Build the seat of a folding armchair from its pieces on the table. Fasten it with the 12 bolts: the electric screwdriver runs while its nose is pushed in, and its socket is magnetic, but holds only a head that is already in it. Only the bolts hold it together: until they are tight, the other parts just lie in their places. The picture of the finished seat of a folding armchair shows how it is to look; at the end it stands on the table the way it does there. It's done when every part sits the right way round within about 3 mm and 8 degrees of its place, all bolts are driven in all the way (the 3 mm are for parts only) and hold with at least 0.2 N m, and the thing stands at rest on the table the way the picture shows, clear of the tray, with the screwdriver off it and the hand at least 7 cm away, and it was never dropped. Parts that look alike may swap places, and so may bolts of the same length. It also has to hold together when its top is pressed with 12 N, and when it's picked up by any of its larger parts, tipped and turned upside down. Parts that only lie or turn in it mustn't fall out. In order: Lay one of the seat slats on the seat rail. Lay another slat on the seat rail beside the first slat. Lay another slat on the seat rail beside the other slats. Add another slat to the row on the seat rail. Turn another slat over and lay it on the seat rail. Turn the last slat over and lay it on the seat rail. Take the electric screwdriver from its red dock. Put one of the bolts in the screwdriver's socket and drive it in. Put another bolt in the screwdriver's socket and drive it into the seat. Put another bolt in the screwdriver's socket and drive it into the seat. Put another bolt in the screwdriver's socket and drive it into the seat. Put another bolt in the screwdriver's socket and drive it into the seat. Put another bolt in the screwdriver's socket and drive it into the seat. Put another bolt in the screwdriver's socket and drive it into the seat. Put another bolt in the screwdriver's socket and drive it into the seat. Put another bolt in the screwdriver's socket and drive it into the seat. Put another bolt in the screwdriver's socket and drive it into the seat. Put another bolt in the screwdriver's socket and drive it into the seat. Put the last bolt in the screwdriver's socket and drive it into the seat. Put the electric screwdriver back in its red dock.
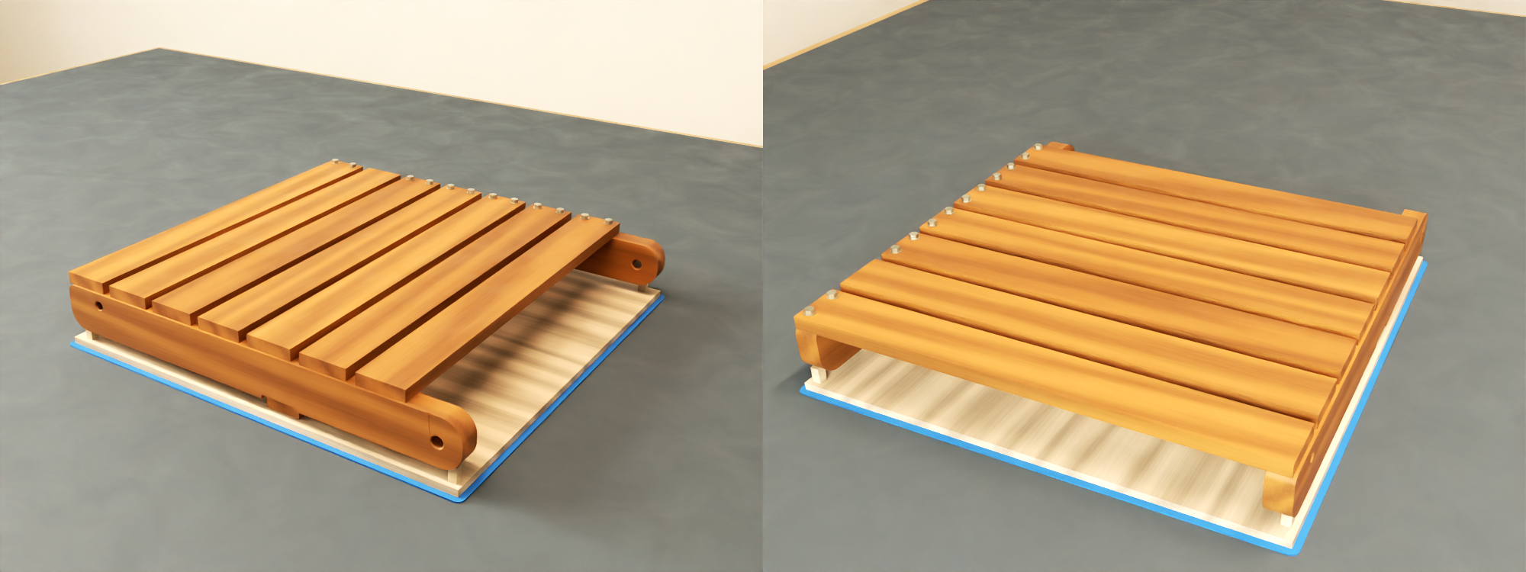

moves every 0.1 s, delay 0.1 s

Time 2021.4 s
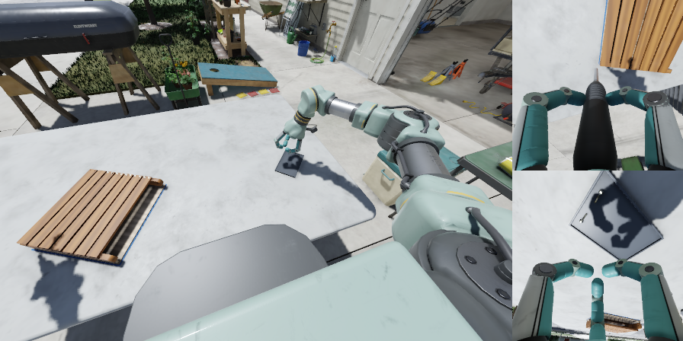C550 R532629388473596500470491405015t500485632i513508633m487507633e591564332 L314577291503600497588499548028t500521632i520485633m483490632e363529244 E482550

R524505508493533487500 Lm520508486
R523504509495533487500
R523504510496532487500
R520507508497529488500 Li478513482
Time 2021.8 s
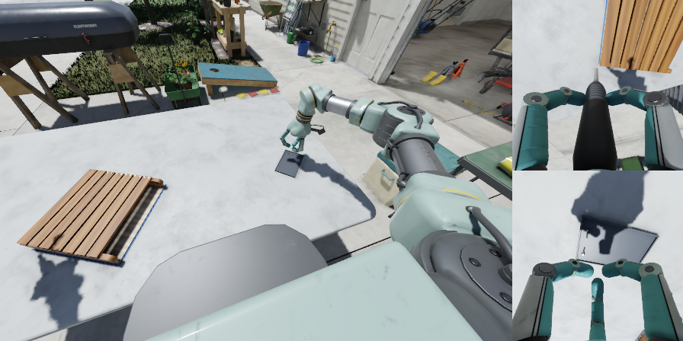C550 R541631392489599500432492427015t500485632i513508633m487507633e588562334 L314577291503600497588499548028t500521632i520485633m483490632e363529244 E482550

R517510505498524490500
R511516503500514494500
R507519501500506498500
R504517499
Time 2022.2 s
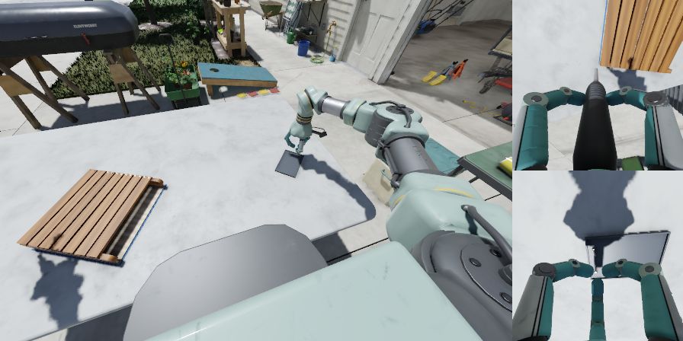C550 R546636394500600499414500449015t500485632i513508633m487507633e584563336 L314577291503600497588499548028t500521632i520485633m483490632e363529244 E482550

R502510499
R501504499
Lt500486490
hold
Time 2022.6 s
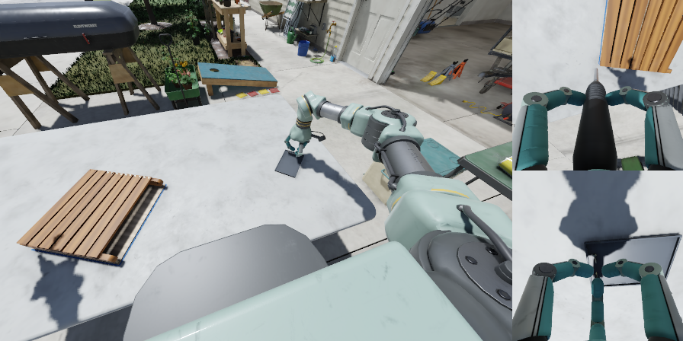C550 R547640395500600499414499449015t500485632i513508633m487507633e582566336 L314577290503600497588499548028t500521632i520485633m483490632e363529244 E482550

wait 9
Li477512481
hold
Li477512482
hold
hold
hold
hold
hold
hold
Lt500486491
hold
hold
hold
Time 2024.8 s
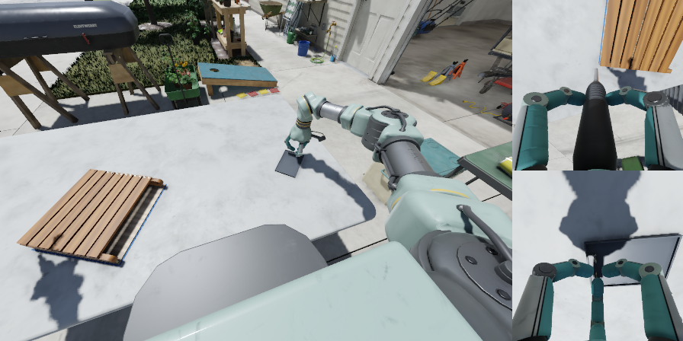C550 R547640395500600499414499449015t500485632i513508633m487507633e583566336 L314577290503600497588499548028t500521632i520485633m483490632e363529244 E482550

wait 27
Rt500501500i499499500m501500500
R504501498500498500500
R507503498500494500500
R510506497500492500500t500501499i498499499m502499499
R511507498501491500500t500503498i495497497m504497497
R509508498501492500500t500505497i493496495m507496495
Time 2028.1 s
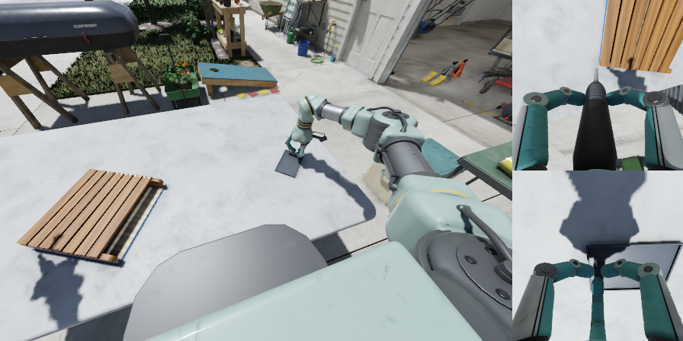C550 R549641394500600499417499444012t500486632i512507633m488507632e584566335 L314577290503600497588499548028t500521632i520485633m483490632e363529244 E482550

R507508498
R504507498500497500500t500498502i503502503m497502503
R503505498
R501503498i504503503m496502503
